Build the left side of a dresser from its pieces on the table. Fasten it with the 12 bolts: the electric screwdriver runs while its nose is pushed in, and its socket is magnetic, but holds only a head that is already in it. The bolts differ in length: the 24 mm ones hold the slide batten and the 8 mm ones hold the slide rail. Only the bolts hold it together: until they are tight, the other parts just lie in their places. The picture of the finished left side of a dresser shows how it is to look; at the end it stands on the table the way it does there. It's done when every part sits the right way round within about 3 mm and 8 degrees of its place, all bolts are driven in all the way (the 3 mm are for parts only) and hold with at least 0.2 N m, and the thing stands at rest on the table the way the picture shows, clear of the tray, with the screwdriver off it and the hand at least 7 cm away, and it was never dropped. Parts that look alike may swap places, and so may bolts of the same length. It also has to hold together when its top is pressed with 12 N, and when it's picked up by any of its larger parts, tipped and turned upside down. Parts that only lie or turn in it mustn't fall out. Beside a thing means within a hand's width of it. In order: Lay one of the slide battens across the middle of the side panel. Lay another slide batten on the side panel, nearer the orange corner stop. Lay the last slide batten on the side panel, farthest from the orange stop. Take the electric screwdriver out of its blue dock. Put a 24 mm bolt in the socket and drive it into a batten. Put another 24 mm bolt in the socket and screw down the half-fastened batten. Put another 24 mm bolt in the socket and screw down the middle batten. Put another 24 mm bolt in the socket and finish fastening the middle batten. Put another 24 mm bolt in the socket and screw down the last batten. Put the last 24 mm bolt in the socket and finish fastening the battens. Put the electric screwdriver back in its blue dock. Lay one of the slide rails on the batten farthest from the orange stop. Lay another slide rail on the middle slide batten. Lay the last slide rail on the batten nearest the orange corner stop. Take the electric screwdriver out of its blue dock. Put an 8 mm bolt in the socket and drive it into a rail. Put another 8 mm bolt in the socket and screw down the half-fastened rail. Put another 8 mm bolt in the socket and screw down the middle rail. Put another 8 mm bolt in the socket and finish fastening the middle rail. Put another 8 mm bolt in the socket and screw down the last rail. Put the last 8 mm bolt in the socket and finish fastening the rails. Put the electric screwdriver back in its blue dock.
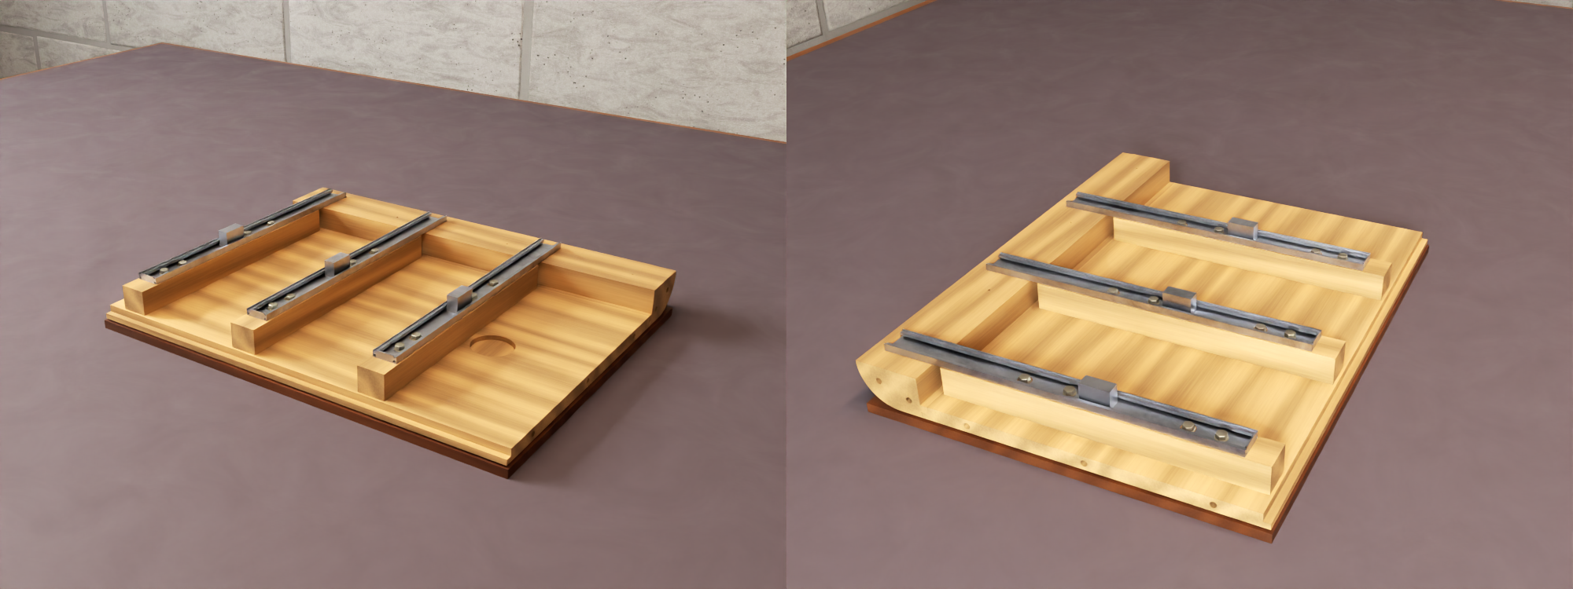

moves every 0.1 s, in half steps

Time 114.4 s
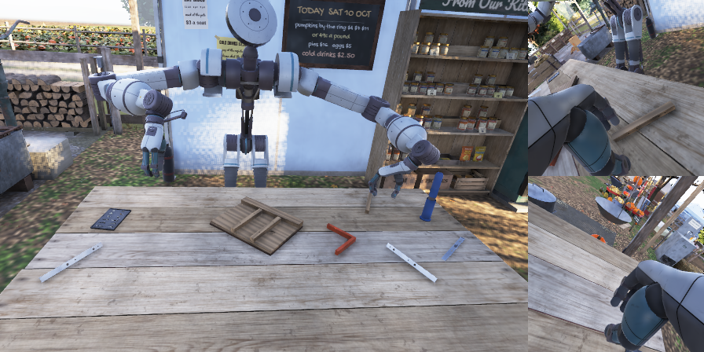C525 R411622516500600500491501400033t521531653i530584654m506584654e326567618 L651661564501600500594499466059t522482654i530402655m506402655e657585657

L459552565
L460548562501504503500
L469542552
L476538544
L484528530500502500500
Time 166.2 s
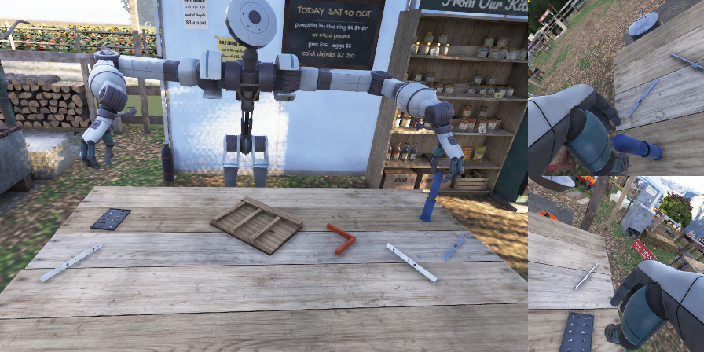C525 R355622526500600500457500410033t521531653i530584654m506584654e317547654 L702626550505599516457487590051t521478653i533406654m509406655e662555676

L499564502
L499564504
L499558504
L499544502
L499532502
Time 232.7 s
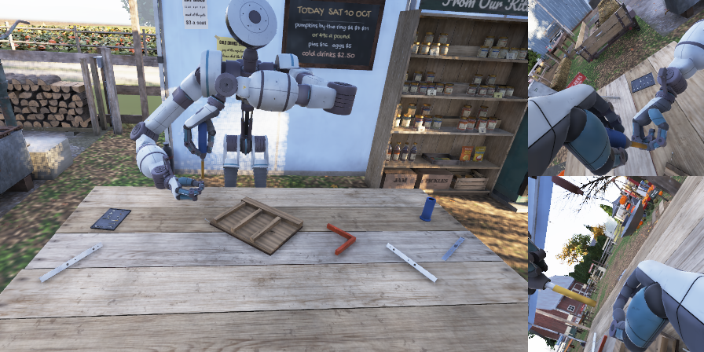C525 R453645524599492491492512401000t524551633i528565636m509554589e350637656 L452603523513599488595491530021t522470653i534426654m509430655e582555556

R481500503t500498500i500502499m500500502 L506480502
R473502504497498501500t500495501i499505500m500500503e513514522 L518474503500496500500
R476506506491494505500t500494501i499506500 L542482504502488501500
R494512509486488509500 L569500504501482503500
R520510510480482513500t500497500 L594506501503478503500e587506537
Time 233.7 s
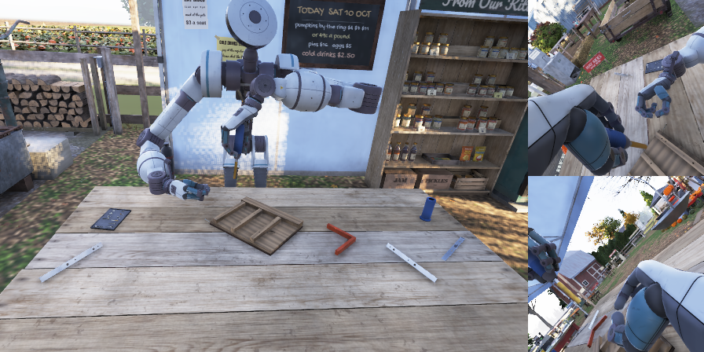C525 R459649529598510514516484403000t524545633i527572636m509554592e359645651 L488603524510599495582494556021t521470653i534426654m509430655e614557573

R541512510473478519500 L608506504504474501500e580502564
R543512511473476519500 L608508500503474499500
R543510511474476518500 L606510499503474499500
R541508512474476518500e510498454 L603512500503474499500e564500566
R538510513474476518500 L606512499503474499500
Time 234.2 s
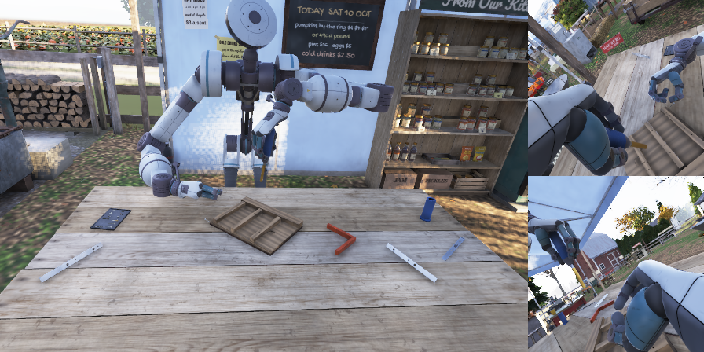C525 R469653532592528527536467413000t524545633i527572636m509554592e362646641 L513605525510600499569494572021t521470653i534426654m509430655e633558591

R534510511472476517500 L608508498501474496500
R530514510474476516500 L610512501501474496500e554498571
R526514506474476516500 L609510502501474496500
R516516504475474514500 L608508504501474496500
R511516504473474513500e511490455 L608506504500474496500e543496575
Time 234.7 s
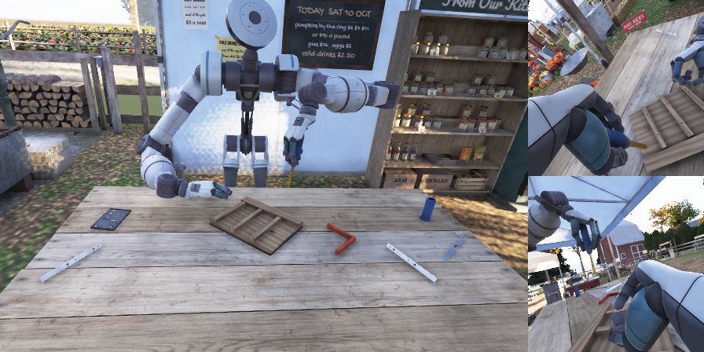C525 R476658536578550537560454435000t524545633i527572636m509554592e366646630 L544609526512599503548491587021t521470653i534426654m509430655e646558610

R509518504473474513500 L610510505500472494500
R509520504473474513500 L607514506500474494500
R509520506475472514500 L604516503500474494500
R509518504475472514500 L604514498499474493500e524494559
R507516503475472514500 L601512499499474493500
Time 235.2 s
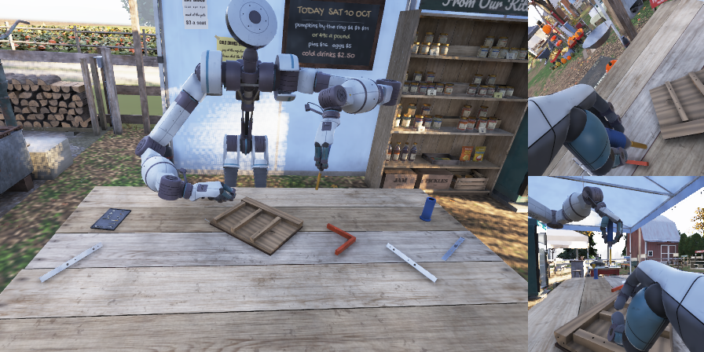C525 R478663537564565540576450460000t524545633i527572636m509554592e369644619 L569612527514599506528490595021t521470653i534426654m509430655e655558628

R507518505475474514500 L595510504499476493500
R507518505473474513500 L582508505500480494500
R506516500473472513500 L565504504500484494500
R501514496475472514500 L542500504500490496500
R494512493477470515500 L523500501499494497500
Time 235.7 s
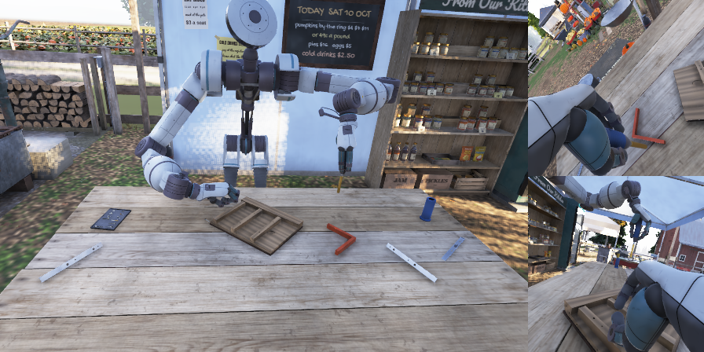C525 R479668537545582535588454494000t524545633i527572636m509554592e372641610 L591615529518598509509490599021t521470653i534426654m509430655e658558638

R487510490480470513500 L508498501
R482506486480470513500
R481506484480468513500
R478504480480468513500
R476502480482468512500e507470449 L500498500
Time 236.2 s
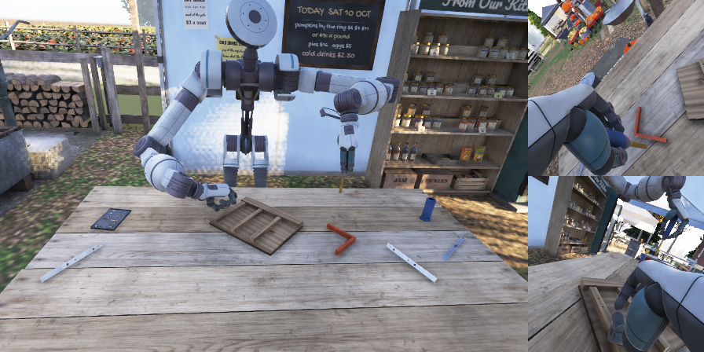C525 R474671533527592528590465527000t524545633i527572636m509554592e375636598 L592615529518598509508490599021t521470653i534426654m509430655e658558639

R474502479482468512500e500460446
R475502477482466512500
R475502477481466514500
R474504479481468514500
R476504480481470514500
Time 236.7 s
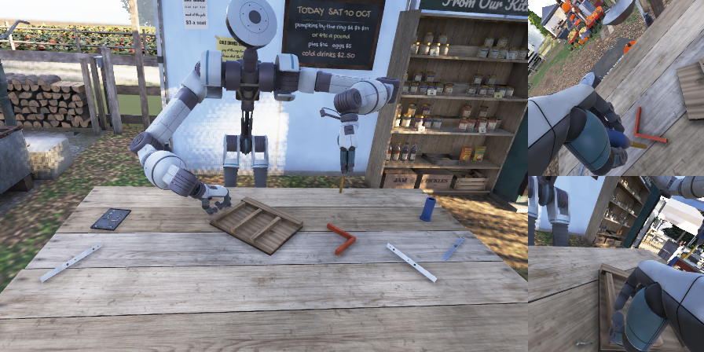C525 R466672527510598518580482556000t524545633i527572636m509554592e377628587 L592615529518598509508490599021t521470653i534426654m509430655e658558639

R477504482484470513500
R481506484485472511500 Lt502474492
R485520488488480508500
R490530492493488506500
R494532498
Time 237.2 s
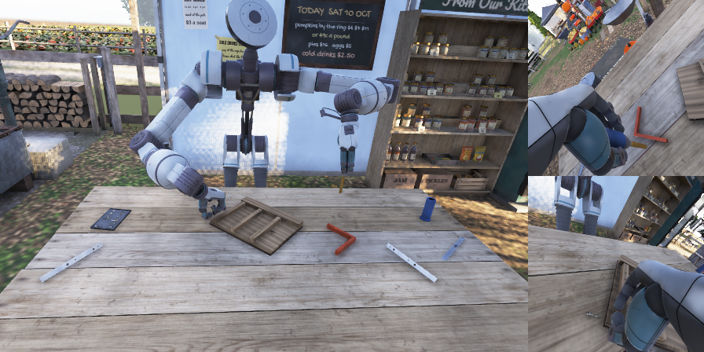C525 R461677523500600507568495573000t524545633i527572636m509554592e379625583 L592615529518598509508490599021t521470653i534426654m509430655e658558639

R498522499499498502500
R500512500 Lt502474493
hold
Lt502473493i498514496m498513495
Lm498513494
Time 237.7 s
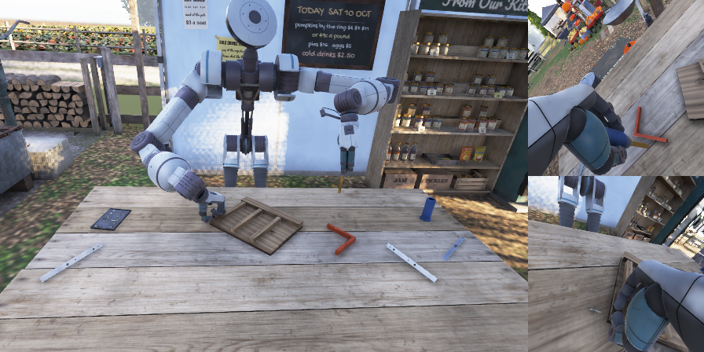C525 R461679523499600507567495574000t524545633i527572635m509554592e380626583 L592615529518598509508490599016t522467652i534427654m509432654e658558639

Li498515495
Lt503474492
hold
hold
Li496516494
hold
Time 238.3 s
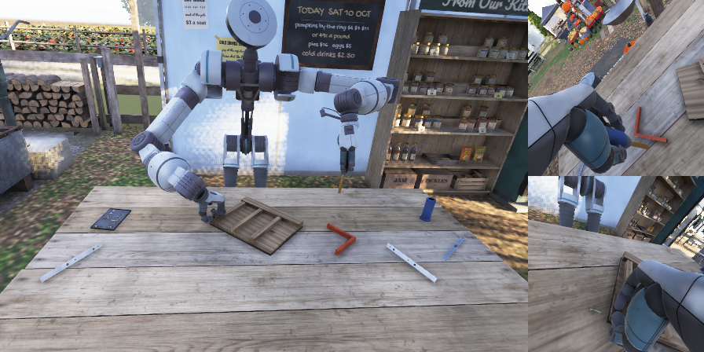C525 R461679523499600507567495574000t524545633i527571635m509554592e380626583 L592615529518598509508490599015t521466653i535427655m508434654e658558639

Ri499501500 Lm500511494
hold
hold
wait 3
Lm499511495
hold
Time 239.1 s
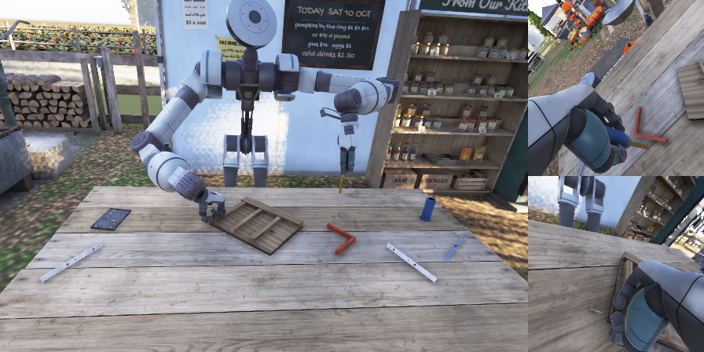C525 R461679523499600507567495574000t524545633i527572635m509554592e380626583 L592615529518598509508490599015t522466653i534427655m509434654e658558639

hold
hold
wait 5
Li496517494
Lm500510495
hold
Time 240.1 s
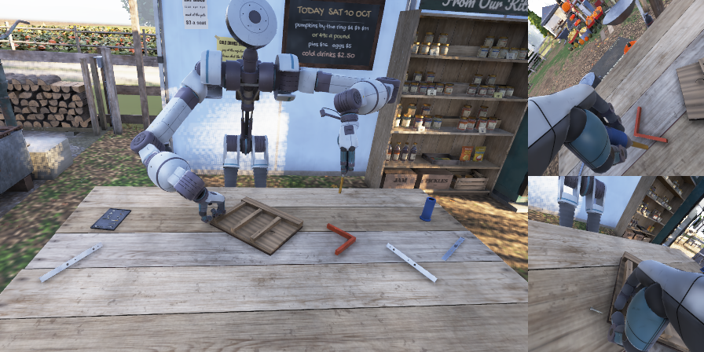C525 R461679523499600507567495574000t524545633i527572635m509554592e380626583 L592615529518598509508490599016t522466653i534426655m509434654e658558639

hold
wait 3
Lt501474492
Li497518493
hold
hold
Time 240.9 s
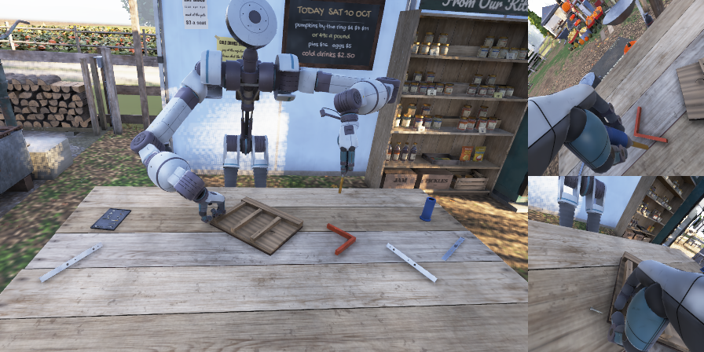C525 R461679523499600507567495574000t524545633i527572635m509554592e380626583 L592615529518598509508490599016t523466653i534426655m509434654e658558639

hold
Lm499509495
hold
hold
hold
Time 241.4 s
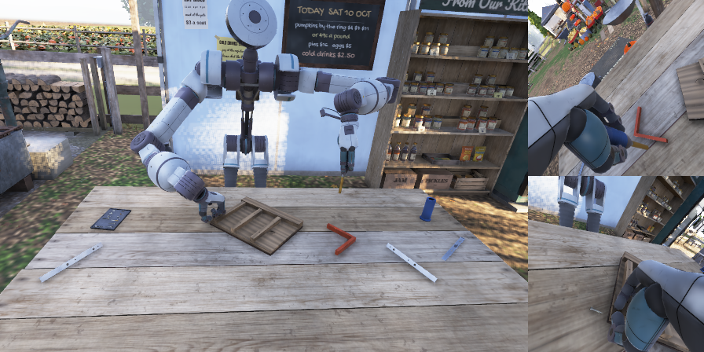C525 R461679523499600507567495574000t524544633i527572636m509554592e380626583 L592615529518598509508490599015t522466653i534426655m509434654e658558639

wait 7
Ri500500501
hold
hold
hold
hold
hold
Ri499500500
Lm499509496
Ri500500499 Li496518493
R500502500
Ri500501499
hold
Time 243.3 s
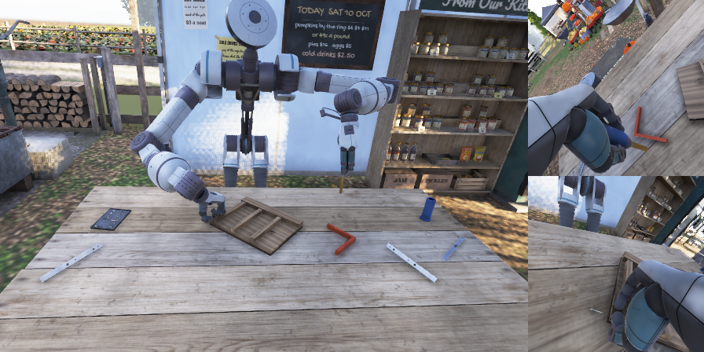C525 R461680523499600507567495574000t524544633i527572635m509554592e380626583 L592615529518598509508490599014t521465653i533426655m508436654e658558639

Lt504472491i498518494m499512494
hold
Ri499500501
hold
Li495518493m501509495
